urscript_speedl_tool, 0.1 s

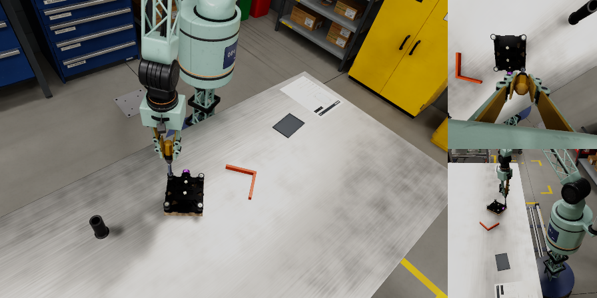R -117 817 656, 2 100 2, -99 2 11, 32. Base. Camera 1011, 7 76 64, 100 -9 0

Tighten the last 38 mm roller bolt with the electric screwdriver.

speedl(in_tool([0.000, 0.000, 0.000, 0.00, 0.00, 0.00]), a=5)
rq_move(255)
set_base([0.000, 0.000, 0.00])
